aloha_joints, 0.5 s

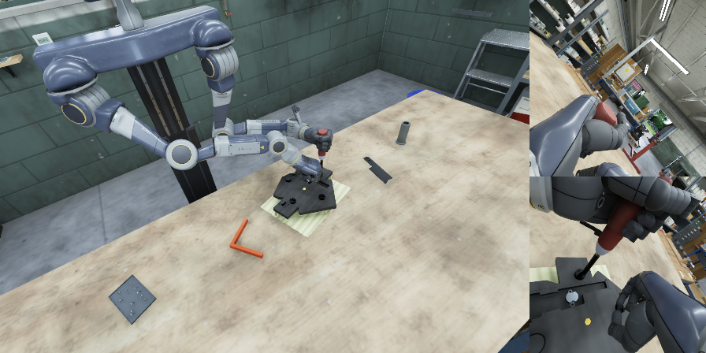R joints -50 57 -48 29 30 -43 16, 374 362 120, 0 0 -100, 50 87 0, 1, tips 17 35 106, 18 59 108, 6 43 74, -10 41 66, -22 39 59. L joints 18 -10 46 87 112 -66 -19, 381 418 263, 81 -57 8, -56 -82 -13, 0, tips 36 -64 103, 20 -34 73, 6 -33 73, -9 -29 69, -20 -28 67. Torso joints 683. Base. Camera 941 -76 829, -67 30 -68, 50 86 -12
[0.321, -0.177, 0.796, 1.515, 1.954, -1.144, -0.327, 0.00, 0.036, -0.064, 0.103, 0.020, -0.034, 0.073, 0.006, -0.033, 0.073, -0.009, -0.029, 0.069, -0.020, -0.028, 0.067, -0.872, 1.002, -0.834, 0.511, 0.517, -0.749, 0.287, 0.01, 0.017, 0.035, 0.106, 0.018, 0.059, 0.108, 0.006, 0.043, 0.074, -0.010, 0.041, 0.066, -0.022, 0.039, 0.059, 0.683, 0.000, 0.000, 0.000]

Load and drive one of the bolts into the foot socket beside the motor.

[0.323, -0.169, 0.794, 1.487, 1.970, -1.154, -0.343, 0.01, 0.034, -0.074, 0.097, 0.021, -0.042, 0.054, 0.005, -0.044, 0.052, -0.011, -0.042, 0.049, -0.022, -0.039, 0.047, -0.875, 1.006, -0.832, 0.503, 0.520, -0.747, 0.283, 0.01, 0.017, 0.035, 0.106, 0.018, 0.059, 0.108, 0.006, 0.044, 0.073, -0.010, 0.041, 0.065, -0.021, 0.039, 0.059, 0.683, 0.000, 0.000, 0.000]
